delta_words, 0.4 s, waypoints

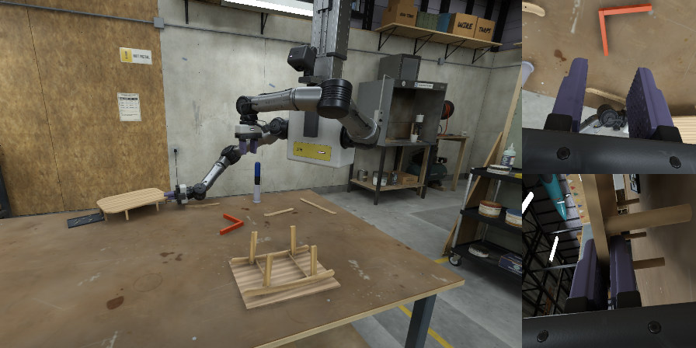R -487 452 1222, -92 3 -38, 3 100 2, 7. L -47 159 976, 1 100 0, -84 1 -54, 36. Base. Camera 519, 1 25 97, 100 -3 0

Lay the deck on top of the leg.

R right 15 down 1 away 6 tipaway 0 close 7 L right 0 B500500500
